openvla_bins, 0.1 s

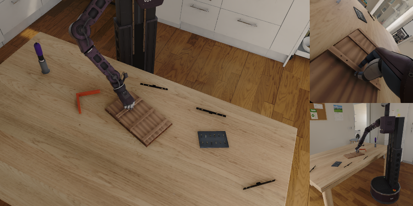R -137 20 1473, -4 62 79, 73 56 -40, 5, tips 13 26 105, 13 50 106, 6 37 56, -8 35 50, -18 34 45. Base. Camera 1208, 6 -62 -79

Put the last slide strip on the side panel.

128 128 128 128 128 128 0 128 127 128 128 128 128 128 128 129 128 128 129 128 128 129 128 128 128
